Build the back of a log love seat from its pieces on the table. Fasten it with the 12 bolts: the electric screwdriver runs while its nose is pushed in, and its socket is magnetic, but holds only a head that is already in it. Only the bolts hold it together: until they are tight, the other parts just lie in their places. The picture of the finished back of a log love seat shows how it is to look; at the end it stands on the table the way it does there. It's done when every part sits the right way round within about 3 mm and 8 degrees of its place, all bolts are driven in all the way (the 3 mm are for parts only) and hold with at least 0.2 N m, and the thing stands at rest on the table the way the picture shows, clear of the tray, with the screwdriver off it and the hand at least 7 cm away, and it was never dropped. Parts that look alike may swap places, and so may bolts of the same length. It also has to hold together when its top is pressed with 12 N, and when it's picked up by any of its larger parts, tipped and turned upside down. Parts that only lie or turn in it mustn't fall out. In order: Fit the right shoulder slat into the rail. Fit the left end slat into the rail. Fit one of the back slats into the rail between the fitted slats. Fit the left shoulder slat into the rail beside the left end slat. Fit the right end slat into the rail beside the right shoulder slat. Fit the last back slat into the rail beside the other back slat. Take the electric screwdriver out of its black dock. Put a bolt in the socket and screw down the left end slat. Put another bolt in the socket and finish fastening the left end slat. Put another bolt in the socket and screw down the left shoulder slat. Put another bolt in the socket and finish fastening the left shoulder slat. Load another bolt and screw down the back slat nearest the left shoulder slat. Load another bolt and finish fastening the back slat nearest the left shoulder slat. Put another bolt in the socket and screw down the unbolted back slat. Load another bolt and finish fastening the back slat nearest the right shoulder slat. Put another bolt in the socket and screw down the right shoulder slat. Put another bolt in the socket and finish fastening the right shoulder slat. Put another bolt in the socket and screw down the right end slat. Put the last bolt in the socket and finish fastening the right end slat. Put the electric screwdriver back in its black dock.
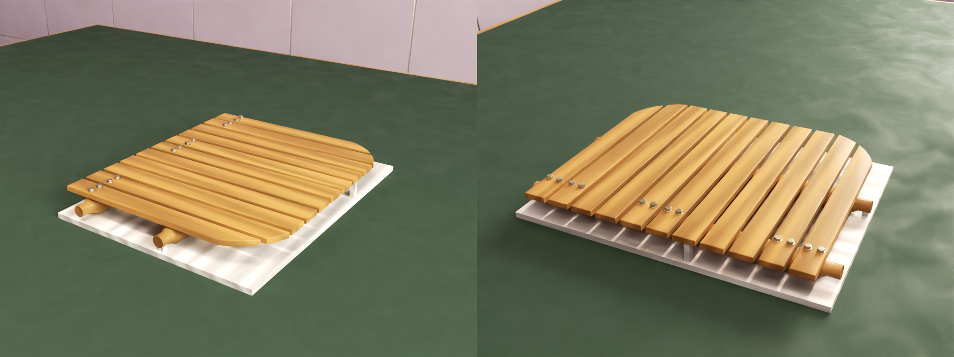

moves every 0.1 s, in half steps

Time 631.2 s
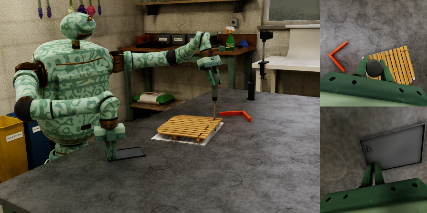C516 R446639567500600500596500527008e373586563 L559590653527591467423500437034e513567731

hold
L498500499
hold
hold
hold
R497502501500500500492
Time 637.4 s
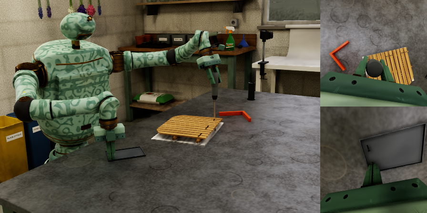C516 R445639567500600500596500527001e373586563 L559588653528591468425500434034e513566730

hold
R499500502 L499498502
R499490502
R499476502
R501458503
R505448507505504496500
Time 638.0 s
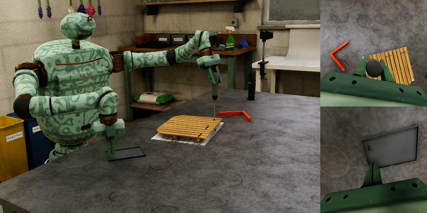C516 R446634567500600500596500527001e373583562 L559589653528591468425500434034e513566730

R517454519515512490500
R532464529526520483500
R548476541536528477500
R558482551546534471500
R562482556555538472500
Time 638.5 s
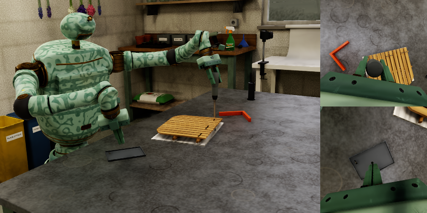C516 R457626577521594527597478501001e373583562 L559589653528591468425500434034e513566730

R564478557560538472500
R566476558562536475500
R567476556566534477500
R565474555568532481500
R566474554569528484500
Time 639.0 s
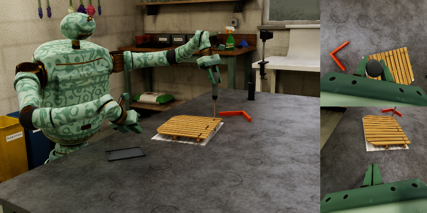C516 R474620591550561562586473457001e374595567 L559589653528591468425500434034e513566730

R564472553571524485500
R561474551571520488500
R553476544565514491500
R541478537552510493500
R527484525537506496500
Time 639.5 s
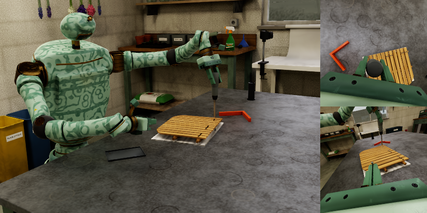C516 R488614602563518576577497437001e382608577 L559589653528591468425500434034e513566730

R514490515523502497500
R508494507
R501498503503502499500
hold
hold
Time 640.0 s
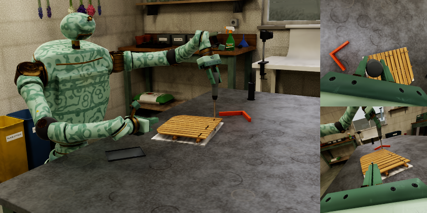C516 R489613603564511576577501436001e384610579 L559589653528591468425500434034e513566730

R499498502
L497496501
L497488501
L497478501
L491464495
L484454488500502500500
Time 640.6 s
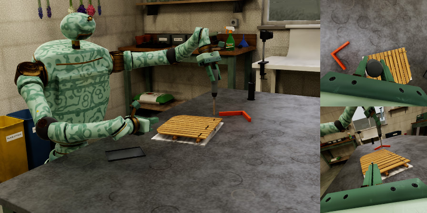C516 R489613603564511576577501436001e384610579 L558584653528591468425500434034e514564729

L469454478500504500500
L456460468500506500500
L444470457500508500500
L436476450500510500500
L433476448500510500500
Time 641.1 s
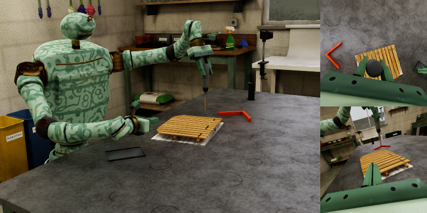C516 R489613603564511576577501436001e384610579 L545576642526591467420500439034e514560723

L430476449500510500500
L430476449500510500500
L431476447500510500500
L431476447500510500500
L431478447500510500500
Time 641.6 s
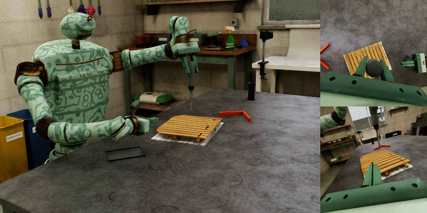C516 R489613603564511576577501436001e384610579 L528571629523591465415500447034e512554713

L433474448498510499500
L432474450498510499500
L429474451500508500500
L425478446500508500500
L419478440500510500500
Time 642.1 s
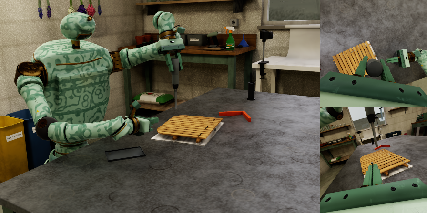C516 R489613603564511576577500436001e384610579 L509565615520591463411501453034e509548701

L412482436497510501500
L416482437497508501500
L425488441
L446492458500504500500e474492453
L467494477
